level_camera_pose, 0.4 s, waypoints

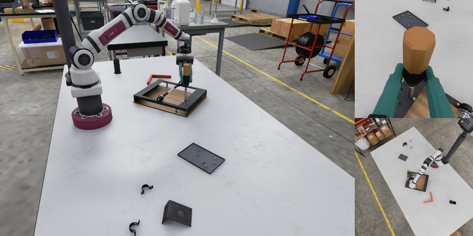R 46 413 1024, 5 56 -83, -100 0 -6, 30. Camera 575, 1 52 86, 100 -1 0
R512603506505556417400500494030

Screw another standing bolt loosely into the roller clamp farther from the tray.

R512604506505556417400500494000
